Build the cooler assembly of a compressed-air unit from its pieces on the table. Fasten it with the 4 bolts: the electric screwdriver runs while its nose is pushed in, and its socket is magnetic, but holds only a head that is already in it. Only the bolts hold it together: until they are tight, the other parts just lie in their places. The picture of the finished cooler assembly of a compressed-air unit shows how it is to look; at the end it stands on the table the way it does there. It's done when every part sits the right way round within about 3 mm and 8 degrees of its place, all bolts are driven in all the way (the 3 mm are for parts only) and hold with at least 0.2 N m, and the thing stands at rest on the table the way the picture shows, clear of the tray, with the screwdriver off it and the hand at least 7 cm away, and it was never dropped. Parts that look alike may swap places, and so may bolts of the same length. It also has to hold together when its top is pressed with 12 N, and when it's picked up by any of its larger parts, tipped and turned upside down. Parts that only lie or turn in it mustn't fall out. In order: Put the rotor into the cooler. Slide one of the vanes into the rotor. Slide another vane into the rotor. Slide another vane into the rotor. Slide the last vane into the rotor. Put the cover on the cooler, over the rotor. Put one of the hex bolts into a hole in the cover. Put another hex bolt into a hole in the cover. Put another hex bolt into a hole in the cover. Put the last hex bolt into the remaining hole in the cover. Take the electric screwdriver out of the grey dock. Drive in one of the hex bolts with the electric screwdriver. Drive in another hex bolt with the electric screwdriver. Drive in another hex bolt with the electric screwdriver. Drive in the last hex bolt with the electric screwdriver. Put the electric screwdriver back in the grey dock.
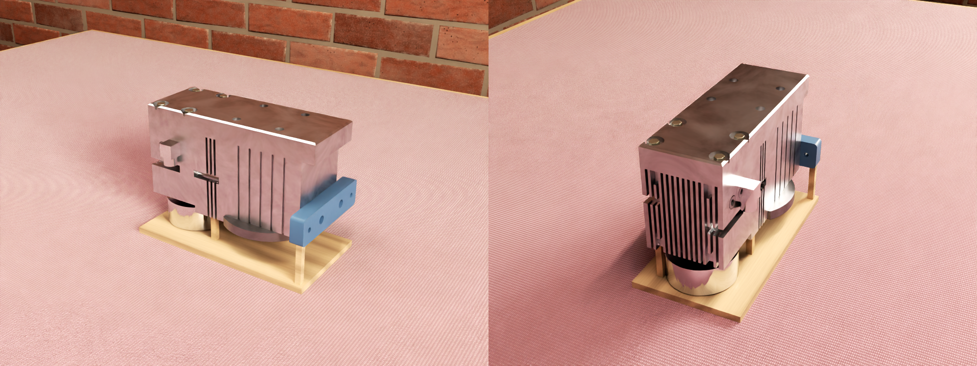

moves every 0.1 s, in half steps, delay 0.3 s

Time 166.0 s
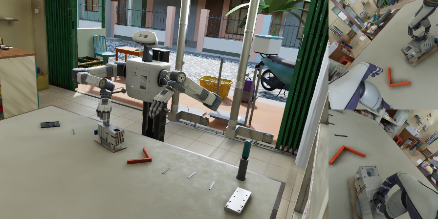C520 R431662627505600499501499400024t515528624i523566624m506567624r490542557l478542552e368617711 L503635613500600500574500568096t515512623i521394624m504394625r487393622l472396602e584628662

Rt500502500i500498500m500498500
Rt500502500i500498500m500498500
Rt500502500i500498500m500498500
Rt500502500i500498500m500498500
Rt500502500i500498500m500498500
Rt500502500i500498500m500498500
Rt500502499i500498500m500498500
Rr500500501
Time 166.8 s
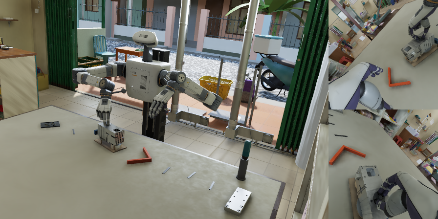C520 R431662627505600499501499400013t516533624i523561625m506562624r490542558l479541553e368617711 L503635613500600500574500568096t515512623i521394624m504394625r487393622l472396602e584628662

Rt499497500i500503500m500503500r500500502l500500502
Rt499489502i501510501m500510501r500499504l501499504
Rt499486502i500514501m500513501l500499503
Rt500489501
Rt500492500i500505500m500505500r500500502l500500502
Rt500495500
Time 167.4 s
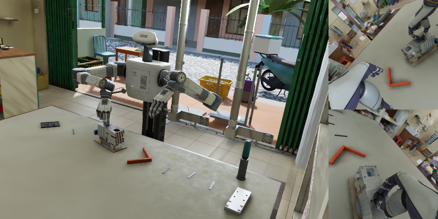C520 R431662627505600499501499400018t515531624i523564625m506564625r490541561l479541555e368617711 L503635613500600500574500568096t515512623i521394624m504394625r487393622l472396602e584628662

Rr500500502
Rt500498500r500500502l500499501
hold
R500496500l500499501
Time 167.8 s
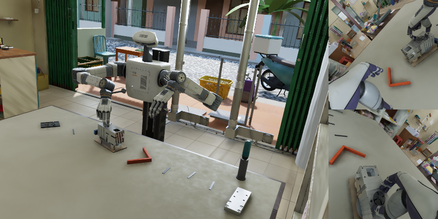C520 R431662627505600499501499400040t515519625i524574626m506574625r490541564l479540558e368617711 L503635613500600500574500568096t515512623i521394624m504394625r487393622l472396602e584628662

R500484500
R500468500t500501500
R501448502
R502440501
R500458500t500501500
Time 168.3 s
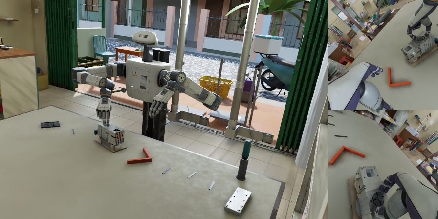C520 R431659627505600499501499400041t515518625i524574626m506574625r490541565l479539559e368616711 L503635613500600500574500568096t515512623i521394624m504394625r487393622l472396602e584628662

hold
hold
R500502500
hold
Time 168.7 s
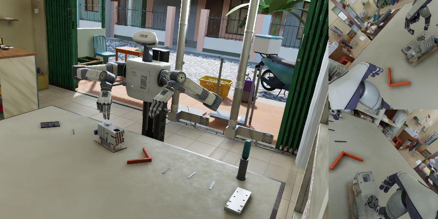C520 R431650627505600499501498400040t515519625i524574626m506574625r490541565l479539559e368612711 L503635613500600500574500568096t515512623i521394624m504394625r487393622l472396602e584628662

hold
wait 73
Li499500500m500513500r500505501
Li496500500m500539491r500528499l501515506
Li495500500m501556468r501560478l505546502
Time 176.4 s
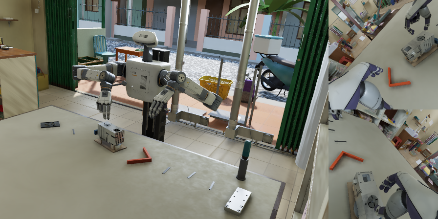C520 R431650627505600499501499400040t515519625i524574626m506574625r490541565l479539559e369612711 L503635613500600500574500568096t515512623i521394624m504394625r487393622l472396602e584628662

Li496500500m502545454r502558452l507563477
Lm502521461r504532448l506545454
Lm501505480r502506468l503516461
Ll501501482
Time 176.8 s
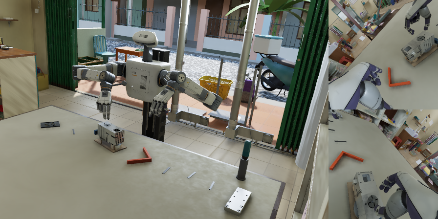C520 R431650627505600499501499400040t515519625i524574626m506574625r490541565l479539559e369612711 L503635613500600500574500568074t515512623i516395624m505451594r489453599l475444602e584628662

Lr500500498l500499493
Lr500500499
hold
hold
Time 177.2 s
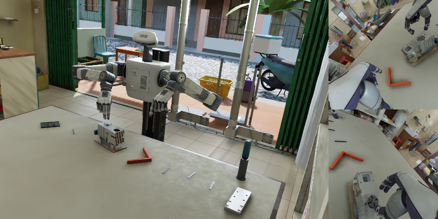C520 R431650627505600499501499400040t515519625i524574626m506574625r490541565l479539559e369612711 L503635613500600500574500568072t515512623i516395624m506456575r490460567l479462563e584628662

hold
Ri500502500
Rt500494501i499509501m499493497
Rt500483501i496520501m499475479
Rt500474499i493524499m499473463
Rt500476498i494521497m499481459
Ri498512497m501493473
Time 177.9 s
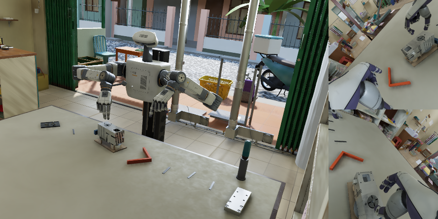C520 R431650627505600499501499400042t515518625i524577626m506572625r490541565l479539559e369612711 L503635613500600500574500568072t515512623i516395624m506456575r490459566l478461560e584628662

Ri497505498m501498487
Rm501500495
Rt500499500i498502499
Rm500500499
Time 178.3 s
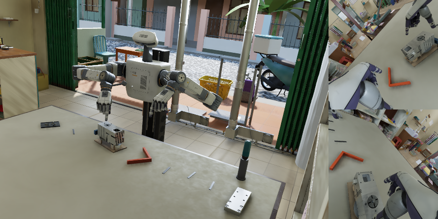C520 R431650627505600499501499400070t515490624i517605624m505544580r490541565l479539559e369612711 L503635613500600500574500568072t515512623i516395624m506456575r490459566l478461560e584628662

hold
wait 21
R497498503t500515502i500489501 L494500502t500490501i499515501
R488494508499498496500t500516502i500488501 L483502505500502500500t500488501i499517499
R473486515496496493500t500514500i500489500 L464502511500504500500t500487500i500514495
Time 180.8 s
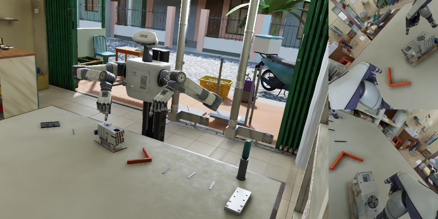C520 R431650627505600499501499400070t515488623i515603625m506544575r490541565l479539559e369612711 L503635613500600500574500568072t515512623i516395624m506456575r490459566l478461560e584628662

R455480522495492489500t500509499i500491499 L443504518500506500500t500490497i501513483
R440472531492490488500t500510500i500490500e444504561 L422506526500508500500t500489490i501511485
R426464537491488484500t500513500i500488500 L407508531500510500500t501488484i501510490e424534450
R419458542488486481500t500512500i500488500 L399508533498510501500t501490486i501510498
